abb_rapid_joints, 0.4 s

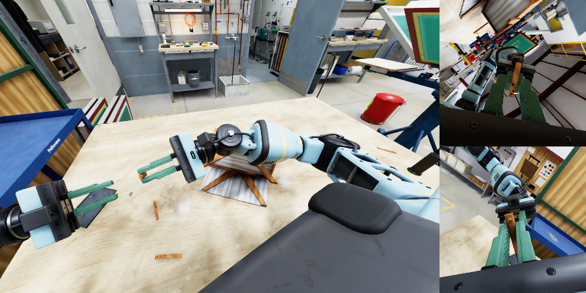R joints 86 45 -65 117 -44 28 -109, 441 2 286, -1 100 -4, 70 3 71, 11. L joints 100 58 -86 110 -9 37 36, 466 89 251, 0 -100 -6, 68 -5 73, 22. Torso joints 397. Base. Head -30 42. Camera 190 -41 547, 64 -37 -67, -50 -87 0
T_ROB_R: MoveAbsJ [86.2,45.3,-65.3,116.8,-43.6,28.2,-108.8], vmax, fine, tool0;
T_ROB_R: g_MoveTo 11.0;
T_ROB_L: MoveAbsJ [100.0,58.3,-86.2,110.4,-9.3,37.3,36.0], vmax, fine, tool0;
T_ROB_L: g_MoveTo 21.6;
Set_torso [396.7];
Set_base [0.0,0.0,0.0];
Set_head [-29.8,42.4];

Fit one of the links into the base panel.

T_ROB_R: MoveAbsJ [96.1,56.7,-67.3,117.3,-46.6,41.5,-107.4], vmax, fine, tool0;
T_ROB_R: g_MoveTo 8.1;
T_ROB_L: MoveAbsJ [116.5,55.1,-101.6,109.5,-30.0,35.7,46.2], vmax, fine, tool0;
Set_torso [395.6];
Set_base [-0.1,-0.1,0.0];
